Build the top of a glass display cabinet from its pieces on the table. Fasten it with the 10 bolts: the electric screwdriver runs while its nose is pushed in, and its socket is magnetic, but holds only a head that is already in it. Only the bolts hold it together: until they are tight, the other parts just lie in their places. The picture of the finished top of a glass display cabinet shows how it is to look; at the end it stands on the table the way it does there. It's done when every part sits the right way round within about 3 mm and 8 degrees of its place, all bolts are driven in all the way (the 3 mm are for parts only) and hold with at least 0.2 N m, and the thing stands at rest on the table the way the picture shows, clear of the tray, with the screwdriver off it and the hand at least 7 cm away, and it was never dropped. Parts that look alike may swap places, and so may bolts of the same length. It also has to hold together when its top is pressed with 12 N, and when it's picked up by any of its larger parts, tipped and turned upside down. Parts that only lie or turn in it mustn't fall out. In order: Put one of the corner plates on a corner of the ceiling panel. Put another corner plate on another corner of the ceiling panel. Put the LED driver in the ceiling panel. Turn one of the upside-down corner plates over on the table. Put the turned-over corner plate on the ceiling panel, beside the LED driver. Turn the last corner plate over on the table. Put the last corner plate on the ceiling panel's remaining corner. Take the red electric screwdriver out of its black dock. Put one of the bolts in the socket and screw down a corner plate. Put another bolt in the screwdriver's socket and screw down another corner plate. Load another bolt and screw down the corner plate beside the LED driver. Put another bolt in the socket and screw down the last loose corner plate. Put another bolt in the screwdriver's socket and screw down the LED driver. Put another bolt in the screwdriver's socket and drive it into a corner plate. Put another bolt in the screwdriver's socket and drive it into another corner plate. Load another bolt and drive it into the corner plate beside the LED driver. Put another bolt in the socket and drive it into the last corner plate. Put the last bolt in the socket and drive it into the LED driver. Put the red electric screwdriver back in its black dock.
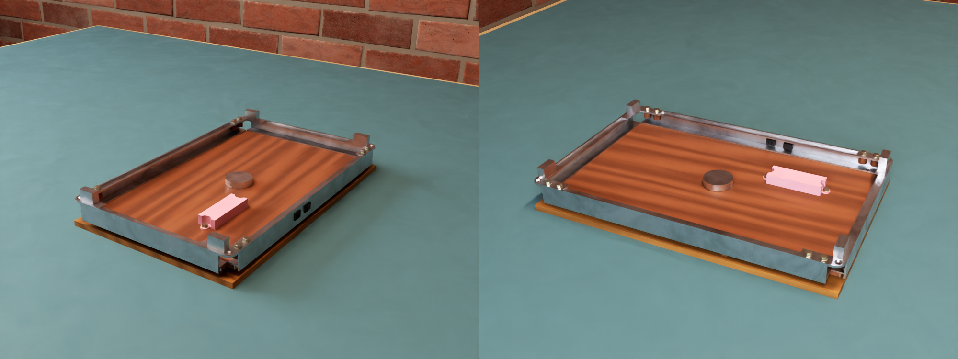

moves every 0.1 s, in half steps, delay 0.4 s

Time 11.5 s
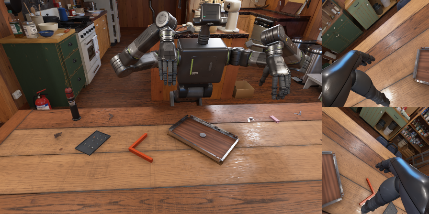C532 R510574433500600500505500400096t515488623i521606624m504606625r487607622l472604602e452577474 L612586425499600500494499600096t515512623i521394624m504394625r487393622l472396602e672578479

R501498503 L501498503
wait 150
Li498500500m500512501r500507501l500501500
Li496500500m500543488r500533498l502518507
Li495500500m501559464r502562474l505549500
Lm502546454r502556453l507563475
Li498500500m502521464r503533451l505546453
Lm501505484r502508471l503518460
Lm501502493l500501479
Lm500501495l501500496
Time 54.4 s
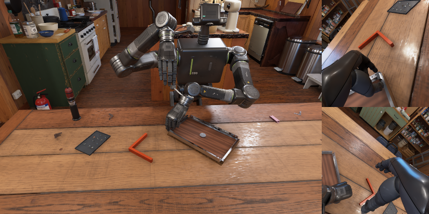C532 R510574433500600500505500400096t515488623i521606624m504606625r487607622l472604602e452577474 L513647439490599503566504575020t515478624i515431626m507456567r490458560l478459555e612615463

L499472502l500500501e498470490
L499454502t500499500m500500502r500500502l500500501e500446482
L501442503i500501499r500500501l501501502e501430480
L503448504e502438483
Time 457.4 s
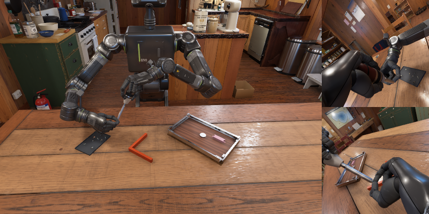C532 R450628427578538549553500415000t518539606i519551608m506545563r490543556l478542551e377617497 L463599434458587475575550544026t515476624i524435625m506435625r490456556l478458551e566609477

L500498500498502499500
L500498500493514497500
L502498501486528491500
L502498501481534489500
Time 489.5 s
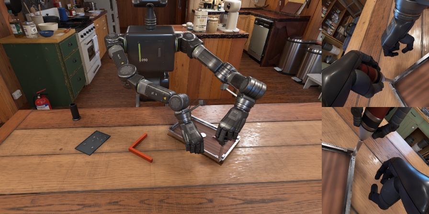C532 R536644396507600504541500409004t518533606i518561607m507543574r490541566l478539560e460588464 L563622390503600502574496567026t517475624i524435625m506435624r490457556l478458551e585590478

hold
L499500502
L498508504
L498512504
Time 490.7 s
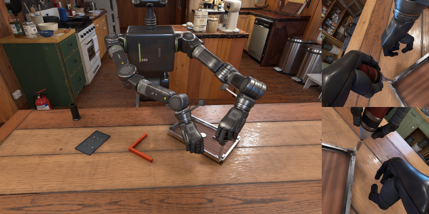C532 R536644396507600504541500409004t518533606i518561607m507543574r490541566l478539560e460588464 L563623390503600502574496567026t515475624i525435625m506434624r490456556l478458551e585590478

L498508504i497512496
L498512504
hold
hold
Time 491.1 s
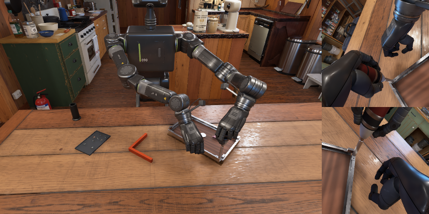C532 R536644396507600504541500409004t518533606i518561607m507543574r490541566l478539560e460588464 L563622390503600503575496567026t515475624i525435625m506434625r490456556l478458551e585590478

hold
hold
hold
hold
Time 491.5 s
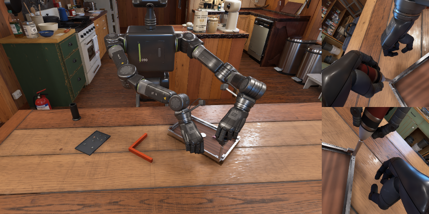C532 R536644396507600504541500409004t518533606i518561607m507543574r490541566l478539560e460588464 L563622390503600502574496567026t517475624i523434625m506434624r490457556l478458551e585590478

hold
hold
hold
L501502503499500502500
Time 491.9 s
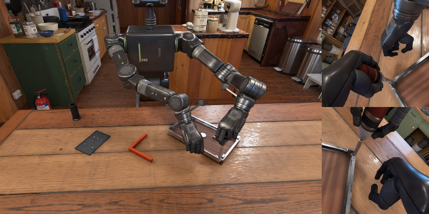C532 R536644396507600504541500409004t518533606i518561607m507543574r490541566l478539560e460588464 L563623391503600502574496567026t515475624i524434625m506434624r490456556l478458551e585590478

L505496504496500503500
L509496509494500508500
L514498513489500513500
L516502517486500515500
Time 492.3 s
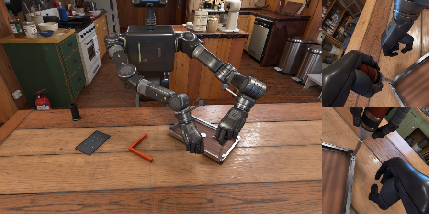C532 R536644396507600504541500409004t518533606i518561607m507543574r490541566l478539560e460588464 L563623391503600502575496567026t515475624i524434625m506434624r490456556l478458551e585590478

L517502519484500515500
L516502519485500513500
L516502517487500514500
L516504517486500515500
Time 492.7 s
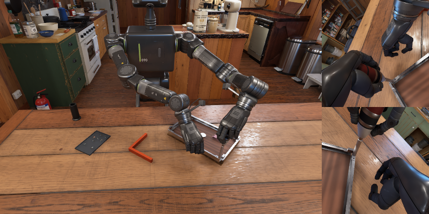C532 R536644396507600504541500409004t518533606i518561607m507543574r490541566l478539560e460588464 L564622391498600499575502567026t515475624i524434625m506434624r490456556l478458551e587592481

L518504518486500515500
L516504519487500514500e521520535
L513502515488500512500
L510494511491500509500t499471489
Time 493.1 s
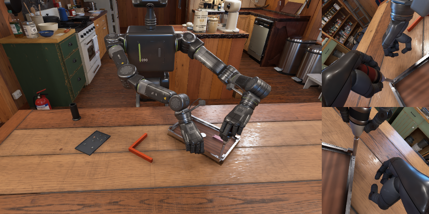C532 R536644396507600504541500409004t518533606i518561607m507543574r490541566l478539560e460588464 L567622395487598488573518566026t514475624i524434625m506434625r490456556l478458551e594598490

L504484506
L501468503m500511496
L496452503498500499500
L496444505
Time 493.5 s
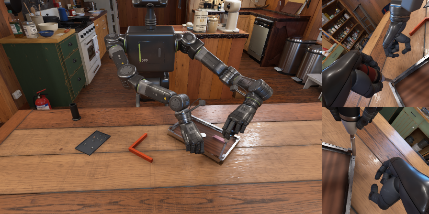C532 R536644396507600504541500409004t518533606i518561607m507543574r490541566l478539560e460588464 L570623397478596480571529564026t514475624i524434625m506434625r490456556l478458551e597601495

L496442505
L496450503
L498472504
hold
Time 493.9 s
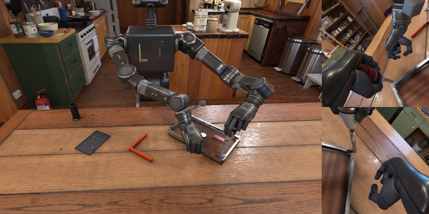C532 R536644396507600504541500409004t518533606i518561607m507543574r490541566l478539560e459588464 L571619397477595479571532563026t514475624i524435625m506434625r490456556l478458551e598601495

L499496502
hold
Lt501470489
hold
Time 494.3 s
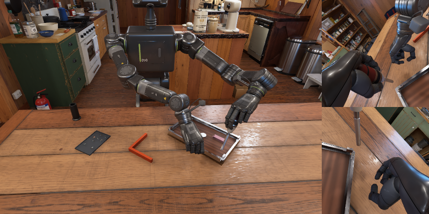C532 R536644396507600504541500409004t518533606i518561607m507543574r490541566l478539560e459588464 L570611398477595478571532563026t513475624i524435625m506434625r490456556l478458551e598597494

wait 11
Lt502470489
hold
hold
hold
hold
hold
hold
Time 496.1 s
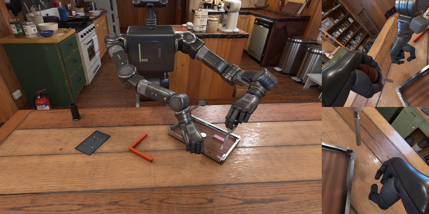C532 R536644396507600504541500409004t518533606i518561607m507543574r490541566l478539560e459588464 L571611398477595479571532563026t514475624i524435625m506434625r490456556l478458551e598597494

hold
hold
hold
hold
hold
hold
hold
hold
hold
Lt502470489
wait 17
Lt503470489
R496490505
R489474504e486484491
R474464508501496498500 Lt502470489
R439472515501492498500e414492472
R410490526504490497500
R390500527504488497500
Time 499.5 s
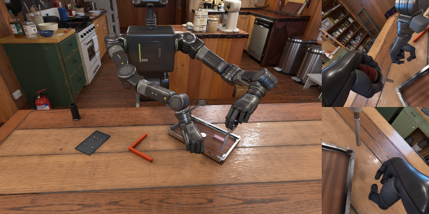C532 R536643396508600504541500409004t518533606i518561607m507543574r490541566l478539560e459588464 L571611398477595479571532563026t515475624i524435625m506434625r490456556l478458551e598598494

R391506528504488497500
R391506528502486496500
R393504529502486496500
R390504530504488497500
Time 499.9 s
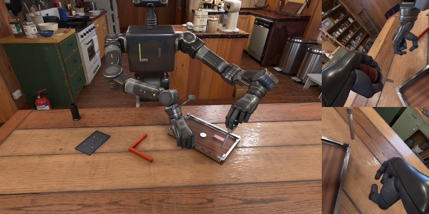C532 R524639399508600505545500411004t518533606i518561607m507543574r490541566l478539560e443587459 L570611398477595479571532563026t515475624i524435625m506434625r490456556l478458551e598597494

R388502531504488497500
R390504531504486497500
R389506529504486497500
R392506530504488497500
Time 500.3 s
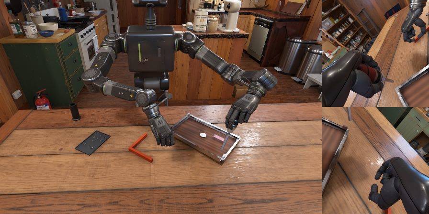C532 R503641404510599506553500415004t518533606i518561607m507543574r490541566l478539560e418591460 L571611398477595479571532563026t515475624i524435625m506434625r490456556l478458551e598597494

R392504530504488497500e410490545
R391502532504488497500
R392502530504488497500 Li498512497
R392502530504488497500
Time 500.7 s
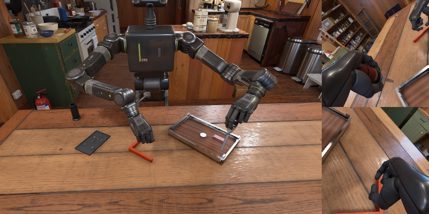C532 R481642410511599509560501420004t518533606i518561607m507543574r490541566l478539560e397592466 L570611398477595479571532563026t515475624i524435625m506434625r490456556l478458551e598597494

R390504530504486497500
R390504530504486497500
R393506529504488497500
R394504527502488496500
